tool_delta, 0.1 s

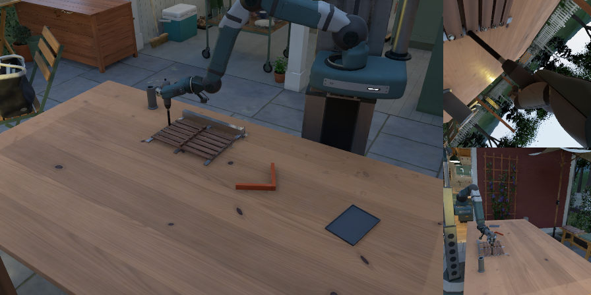R -262 719 1519, -65 12 75, -74 10 -67, 0, tips 35 63 103, 20 37 68, 5 35 70. Base. Camera 880, -1 55 83, 100 1 0

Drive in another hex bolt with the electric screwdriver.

R504499501500500500500t500502499i500509490m500508486 B500500500
